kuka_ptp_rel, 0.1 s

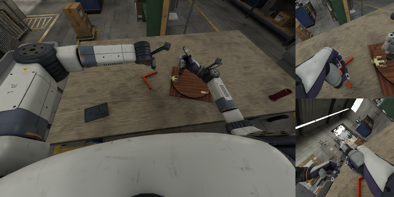R joints 13 37 -7 86 135 -52 -4, 563 -232 217, -3 100 9, 99 2 15, 0, tips 68 94 79, 22 37 68, 6 32 61, -11 30 58, -27 37 69. L joints 86 13 -96 95 47 -65 101, 570 -111 180, 0 -34 -94, -100 -1 0, 0, tips 17 -37 106, 19 -56 108, 6 -43 74, -10 -40 66, -22 -39 60. Torso joints 676. Base. Camera 115 -8 611, 49 -6 -87, -13 -99 0

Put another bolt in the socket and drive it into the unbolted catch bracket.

R: PTP_REL {A1 -0.05, A2 0.18, A3 0.06, A4 0.42, A5 -0.04, A6 0.22, A7 0.32}
L: PTP_REL {A1 0.02, A2 0.06, A3 0.01, A4 0.14, A5 -0.04, A6 -0.05, A7 0.07}
